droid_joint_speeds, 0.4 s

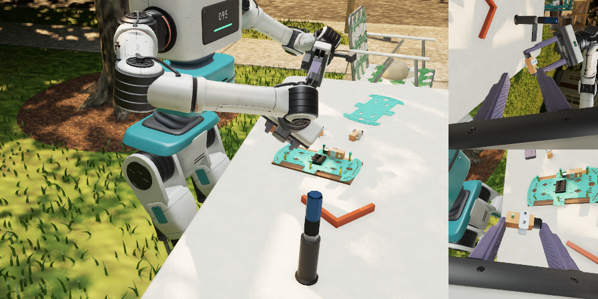R joints 86 54 -96 90 -41 80 -55, 397 -154 190, -40 66 -64, 87 6 -48, 62. L joints 38 49 -44 121 -79 51 62, 395 7 232, 7 -91 -42, 23 -39 89, 50. Torso joints 353. Base. Camera 742 -1046 658, -44 77 -47, 87 49 -1

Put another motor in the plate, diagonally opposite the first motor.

[-0.56, 0.08, 0.25, 0.19, 0.54, -0.68, -0.97, 0.60, 0.06, -0.10, -0.14, -0.03, -0.13, -0.07, 0.07, 0.61, -0.002, 0.000, 0.000, 0.000]
